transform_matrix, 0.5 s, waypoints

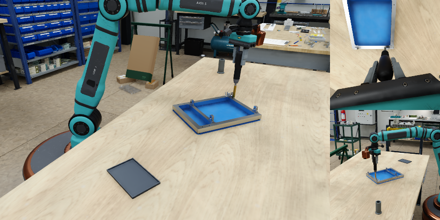R 770 227 209, -2 -2 -100, -83 56 1, 35. Base. Camera 826 -944 518, -30 85 -44, 94 33 0
matrix: -0.562 -0.827 -0.020 0.770 -0.827 0.562 -0.016 0.227 0.024 0.008 -1.000 0.209; gripper: 0.035
base: 0.000 0.000 0.000

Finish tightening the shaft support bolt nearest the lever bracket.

matrix: -0.562 -0.827 -0.012 0.762 -0.827 0.562 -0.016 0.237 0.020 0.001 -1.000 0.386; gripper: 0.000
